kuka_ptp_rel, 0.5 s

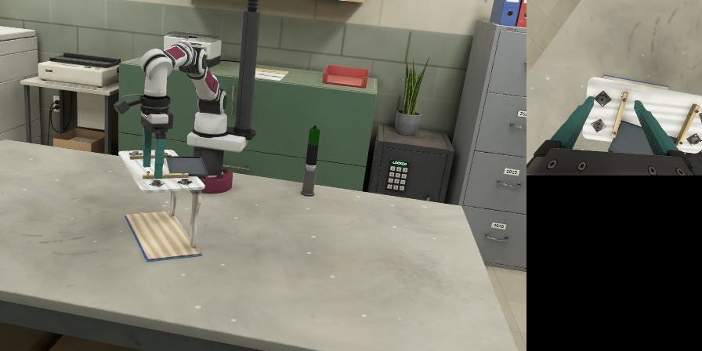R joints -1 53 39 -34 107 -163, 537 7 225, -1 -1 -100, -77 -64 1, 75. Camera 1778 473 669, -94 -15 -32, -19 98 9

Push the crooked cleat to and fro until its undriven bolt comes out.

PTP_REL {A1 0.02, A2 -0.07, A3 0.14, A4 0.10, A5 -0.12, A6 0.00}
GRIP(0.0)
